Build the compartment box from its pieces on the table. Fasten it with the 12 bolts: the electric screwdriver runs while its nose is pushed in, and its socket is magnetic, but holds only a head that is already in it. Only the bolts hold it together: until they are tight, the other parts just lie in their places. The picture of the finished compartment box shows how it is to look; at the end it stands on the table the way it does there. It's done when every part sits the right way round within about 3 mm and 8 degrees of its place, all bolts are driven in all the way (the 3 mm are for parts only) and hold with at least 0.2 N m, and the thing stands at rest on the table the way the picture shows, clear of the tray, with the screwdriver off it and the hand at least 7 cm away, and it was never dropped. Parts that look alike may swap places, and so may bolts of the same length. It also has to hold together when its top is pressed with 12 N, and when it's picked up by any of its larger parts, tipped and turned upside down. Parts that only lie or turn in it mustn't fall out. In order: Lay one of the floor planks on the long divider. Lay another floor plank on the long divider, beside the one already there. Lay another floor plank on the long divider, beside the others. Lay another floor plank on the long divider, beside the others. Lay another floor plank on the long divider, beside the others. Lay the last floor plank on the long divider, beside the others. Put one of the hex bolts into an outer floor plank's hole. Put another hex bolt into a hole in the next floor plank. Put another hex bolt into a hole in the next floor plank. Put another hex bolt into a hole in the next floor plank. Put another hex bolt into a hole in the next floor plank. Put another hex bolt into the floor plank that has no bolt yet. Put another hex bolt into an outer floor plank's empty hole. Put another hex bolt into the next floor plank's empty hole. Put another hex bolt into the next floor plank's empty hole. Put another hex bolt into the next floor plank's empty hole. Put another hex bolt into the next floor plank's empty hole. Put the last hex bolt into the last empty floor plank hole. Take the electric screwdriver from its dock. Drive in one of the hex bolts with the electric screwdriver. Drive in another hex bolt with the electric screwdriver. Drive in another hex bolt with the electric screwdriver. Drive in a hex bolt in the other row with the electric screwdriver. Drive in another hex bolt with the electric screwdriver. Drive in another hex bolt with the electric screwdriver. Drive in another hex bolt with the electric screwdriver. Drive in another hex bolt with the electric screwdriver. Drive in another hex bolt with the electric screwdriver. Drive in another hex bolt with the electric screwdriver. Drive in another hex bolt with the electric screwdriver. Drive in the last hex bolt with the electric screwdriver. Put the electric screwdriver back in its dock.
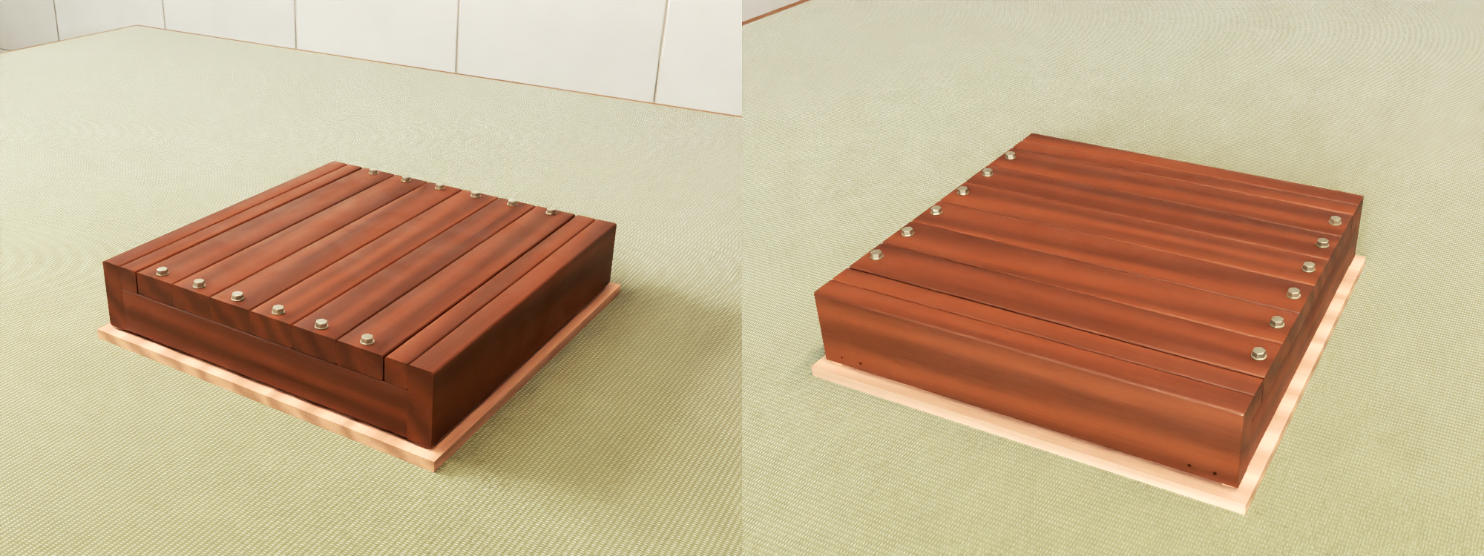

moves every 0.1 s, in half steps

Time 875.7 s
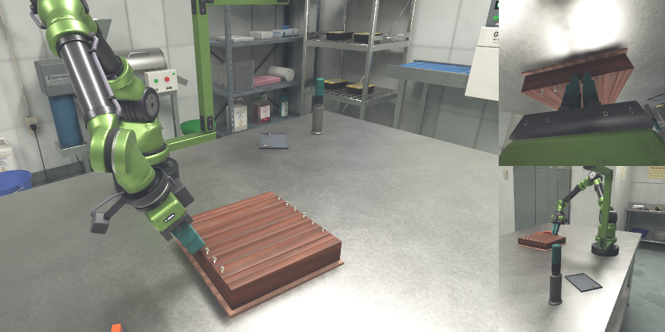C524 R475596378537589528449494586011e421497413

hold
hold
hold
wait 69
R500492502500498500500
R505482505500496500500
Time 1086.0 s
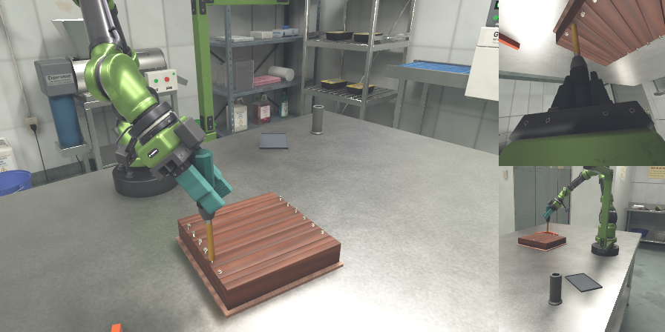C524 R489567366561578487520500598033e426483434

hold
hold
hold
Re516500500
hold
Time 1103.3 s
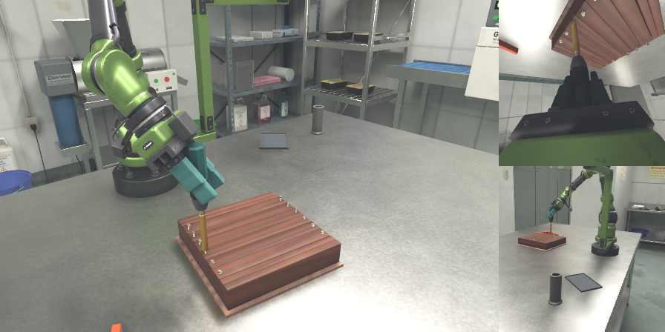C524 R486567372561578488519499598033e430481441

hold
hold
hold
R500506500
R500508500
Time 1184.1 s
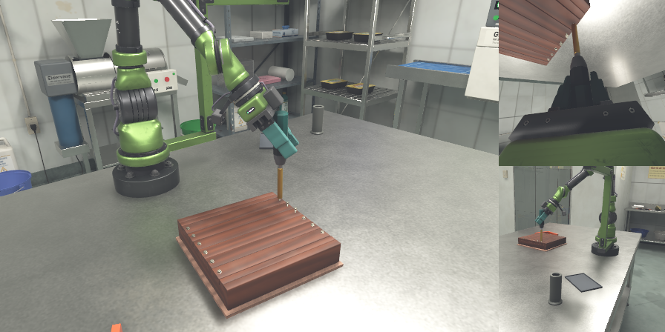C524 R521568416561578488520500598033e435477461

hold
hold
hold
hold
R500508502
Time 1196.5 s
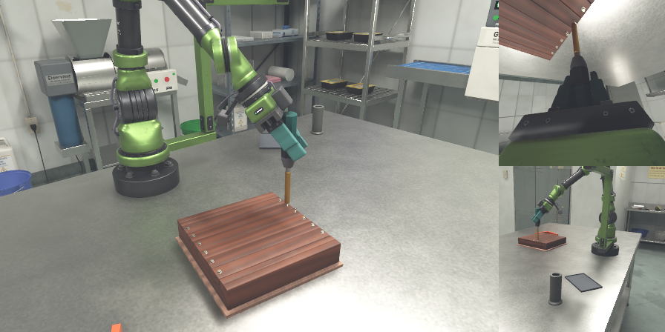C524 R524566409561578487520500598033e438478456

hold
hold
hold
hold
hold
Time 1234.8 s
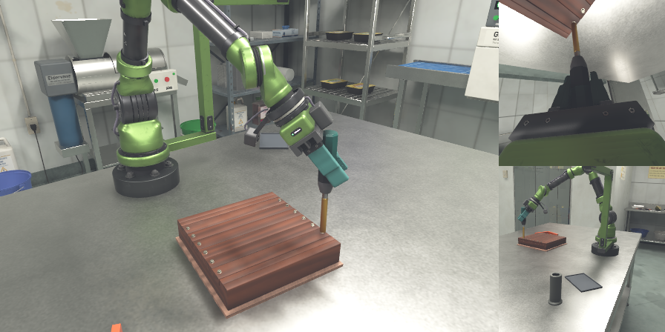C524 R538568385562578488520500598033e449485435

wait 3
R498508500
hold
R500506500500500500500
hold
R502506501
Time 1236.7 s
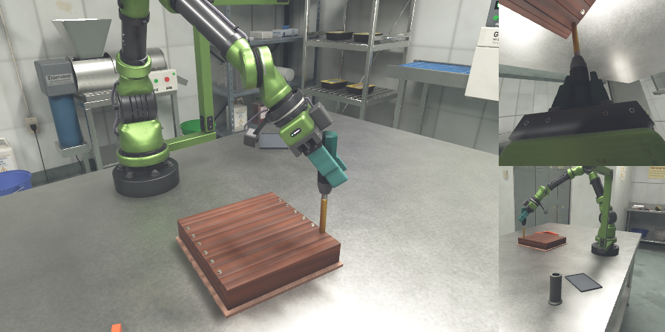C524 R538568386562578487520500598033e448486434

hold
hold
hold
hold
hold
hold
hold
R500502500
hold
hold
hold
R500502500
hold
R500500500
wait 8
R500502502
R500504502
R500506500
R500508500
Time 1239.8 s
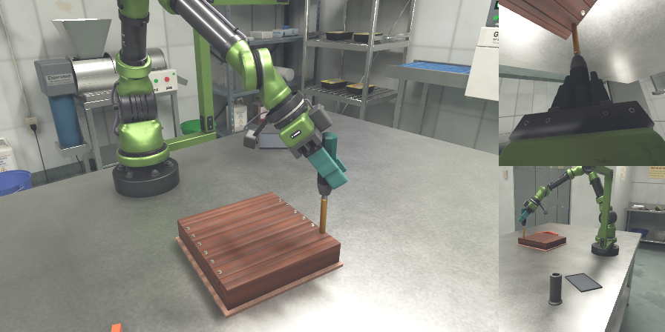C524 R538569386562578488520500598033e448486434

hold
R500510500
hold
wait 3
Re490506482
R500508502
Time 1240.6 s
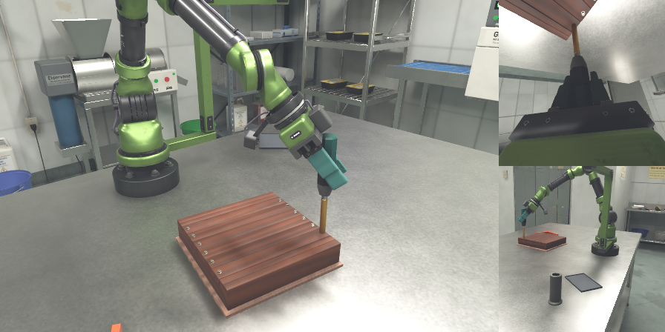C524 R538569386562578487520500598033e448486433

R500502500
R500496502
R500494500
R500492500
R500490500
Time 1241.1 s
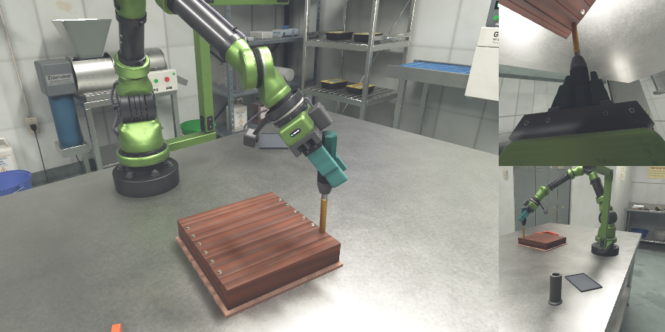C524 R538568386562578488520500598033e447486433

R500488500
R500492500
hold
R502498500
hold
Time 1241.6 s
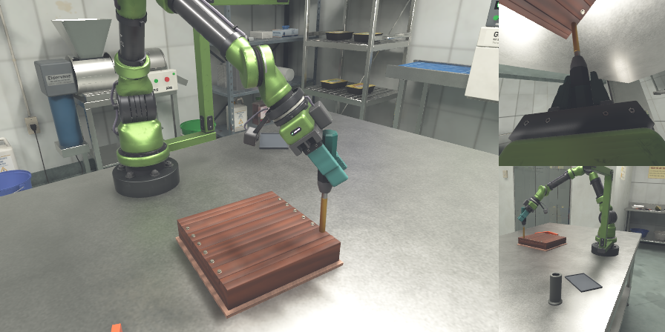C524 R538568386561578488520500598033e447486433

R500496500
R498500500
hold
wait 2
R500498500
hold
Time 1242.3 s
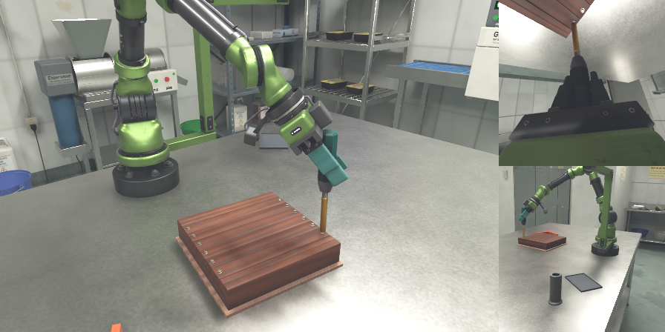C524 R538567386562578487520500598033e447486433

R500496500
hold
hold
R498498500
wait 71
R500496502
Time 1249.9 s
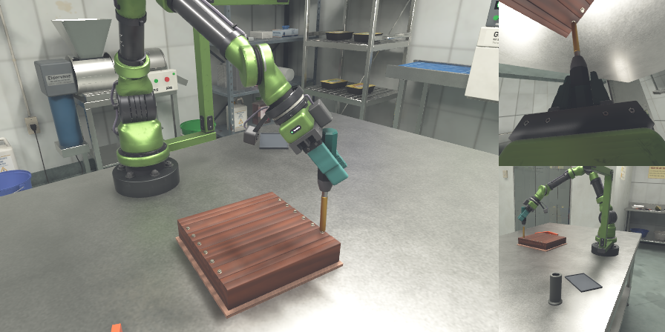C524 R538567386562578487520500598033e447486433

R502490508
R505484519500496500500
R507482537500490500500
R510482559500484500500
R513484583500480500500
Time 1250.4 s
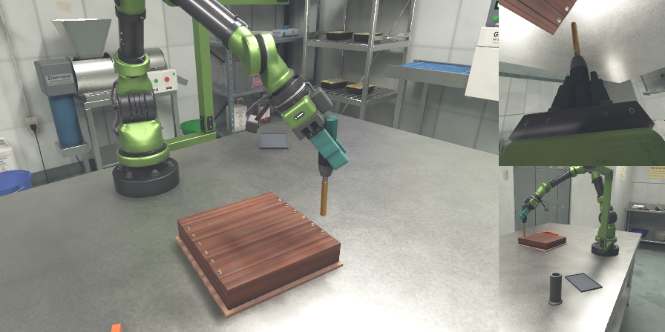C524 R540563396563578493512500599033e446484437

R515488601500478500500
R517490607500476500500
R517492607500474502500
R515492607500474502500
R515490607500474500500
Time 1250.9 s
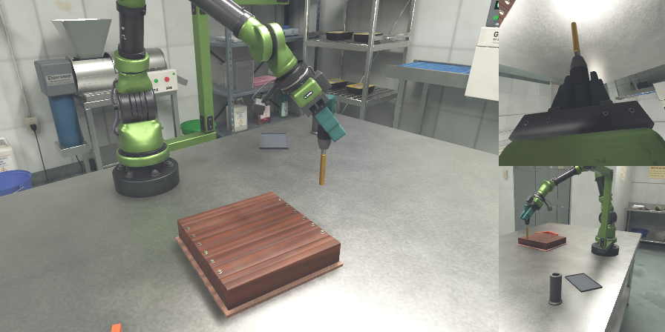C524 R544561424562578506489501599033e444481446

R515490609502474500500
R516490611502474500500
R515492609500474500500
R515492607500474500500
R517490607500474500500
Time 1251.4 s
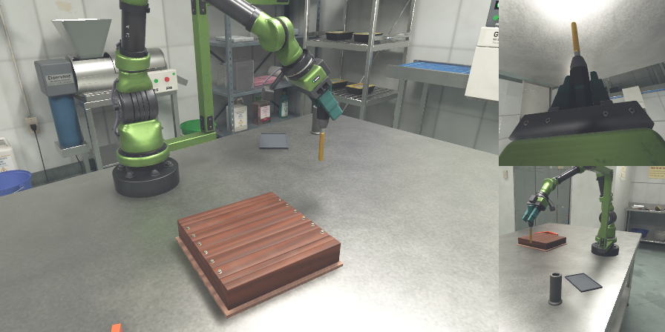C524 R548558453559578521466500594033e445480451

R517490609500474500500
R513490610500474500500
R513490608500474500500
R513492608500474500500
R513492608502474500500
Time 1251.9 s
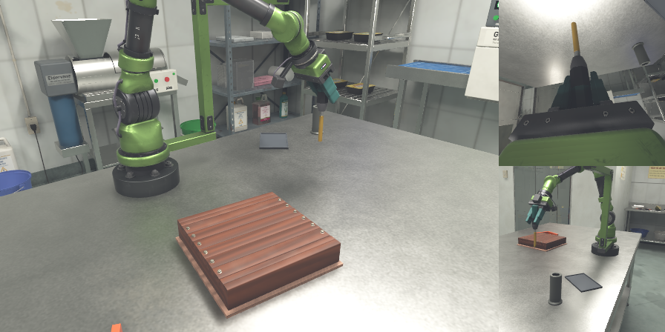C524 R552556482552578535444500583033e450481452

R513492608502474500500
R515492607500476500500
R515492607500476500500
R514490605500474500500
R514488605500474500500
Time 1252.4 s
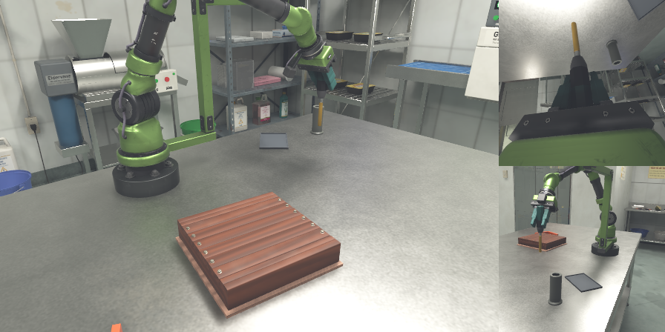C524 R556554511542578546426500568033e462485454

R514488605502474500500
R514492605502474500500
R512492606500474500500
R512492606500476500500
R512490606501476498500
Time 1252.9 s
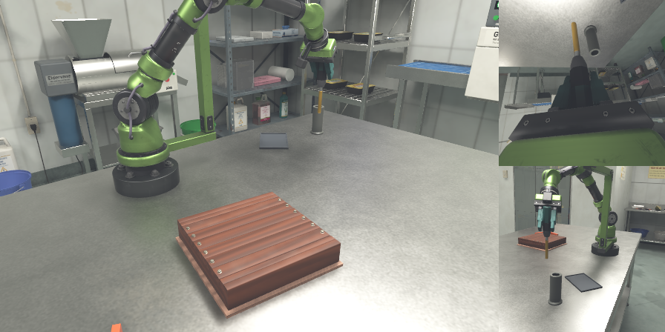C524 R559553539530578554413500549033e477493463

R512490606501474498500
R511492602500474500500
R512494596500478500500e551564562
R511500582502482500500
R508508560502486500500e532554542
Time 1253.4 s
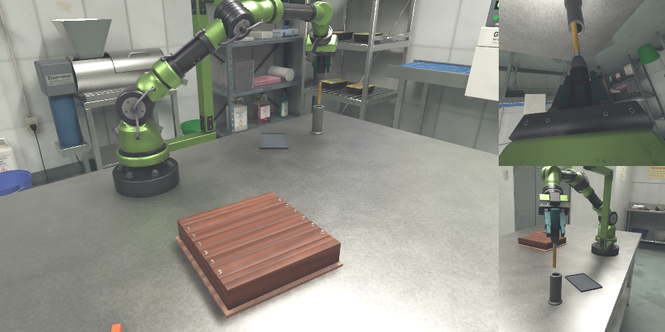C524 R562552564518578560404499530033e491508479

R505518538501490498500
R504528518e519528502
R501536506
R502546500e518522481
R500552500
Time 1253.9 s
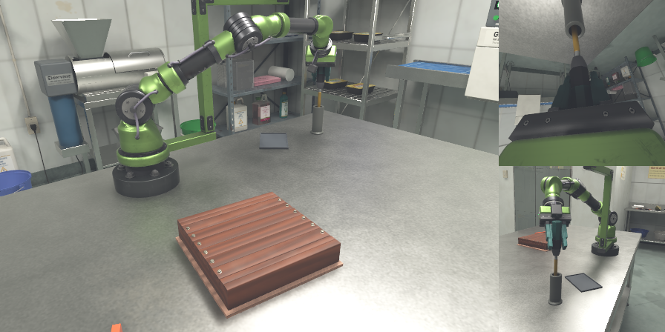C524 R563562568517578561404500527033e496516480

R500558500
R498558500
R500554498
R501542498
R500526498
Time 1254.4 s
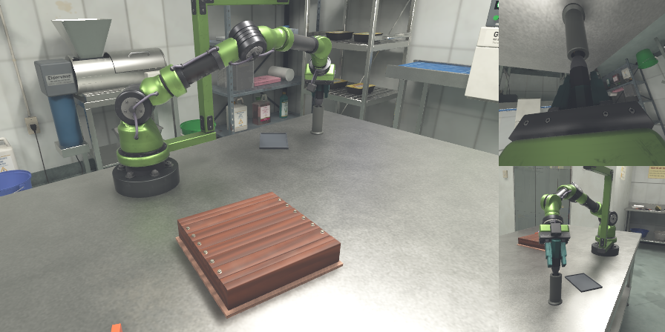C524 R563576568517578561404500527033e499521477

R498514500
hold
R500500500
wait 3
R500500500
R500502500
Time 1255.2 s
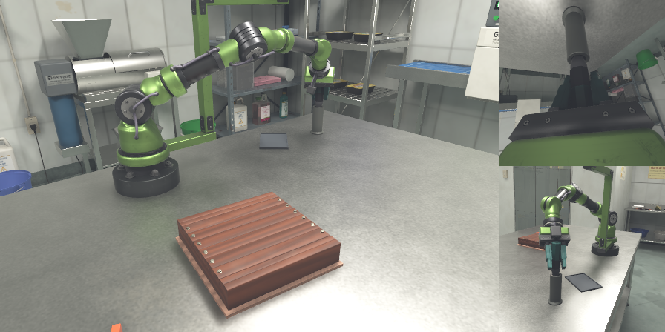C524 R563577568517578561404500527033e499521477

R500506500
R500508500
R500506500
R500506500500500500514
R500504498498500500513
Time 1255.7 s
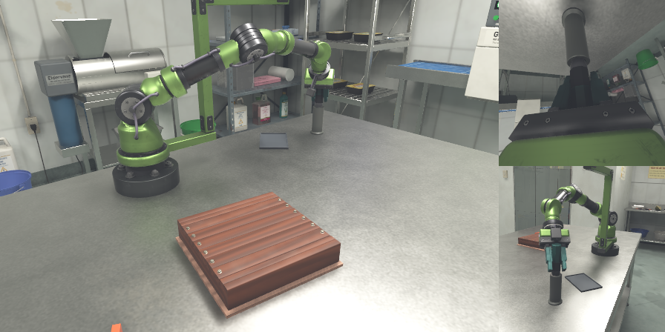C524 R562579568517577561404500527033e500522477

R500502498
hold
hold
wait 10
R500498498
R499492494
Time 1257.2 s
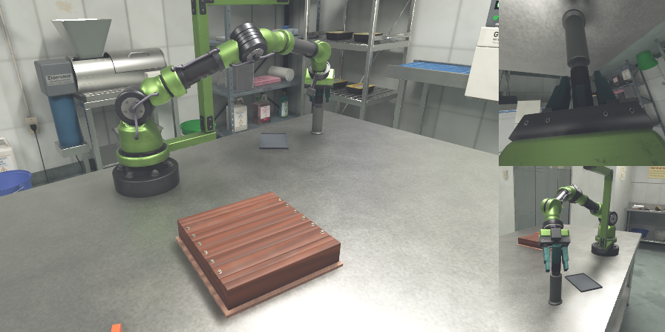C524 R562578567517578560404500527046e499522478

R497480486
R492466475e495480470
R490456465
R488448458
R488444456
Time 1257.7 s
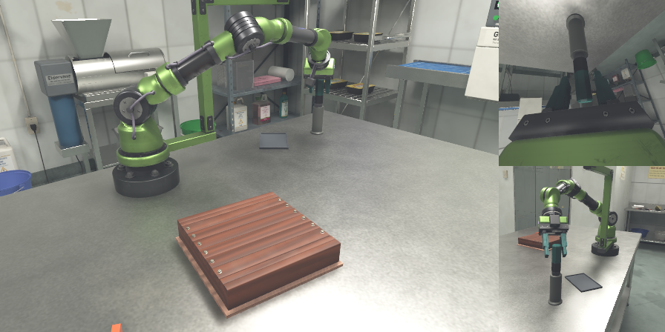C524 R560567559517578560404501527046e497515470

R490448457
R490456465
R493466477
R496478484
hold
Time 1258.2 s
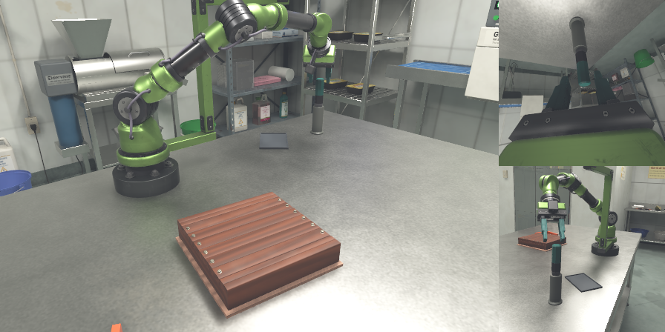C524 R558558552517578560404500527046e493509464

hold
hold
hold
hold
hold
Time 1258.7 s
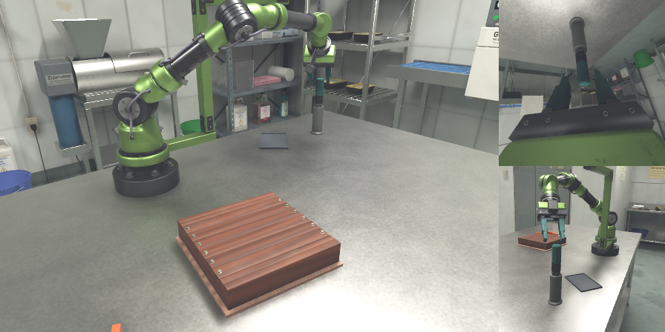C524 R558558552517578560404500527046e493509463

hold
hold
hold
hold
hold
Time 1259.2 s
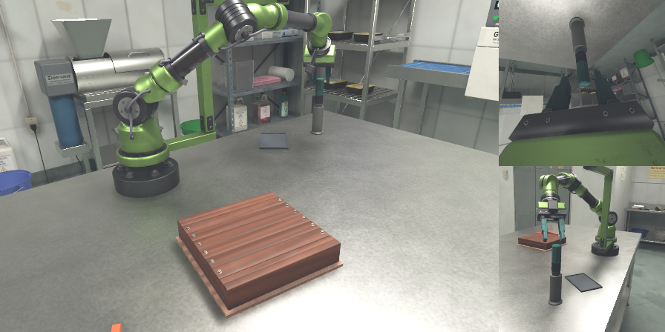C524 R558558552517578560404500527046e493509463

done
